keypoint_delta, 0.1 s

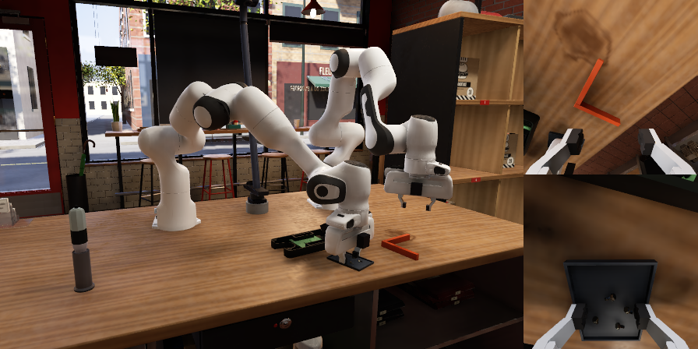R 262 435 989, -2 100 2, 75 0 66, 51. L 499 309 1102, 0 100 0, 88 0 -47, 60. Camera 451, 0 18 98, 100 0 0

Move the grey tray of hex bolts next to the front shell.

R500498500504500503497500497 L500500500
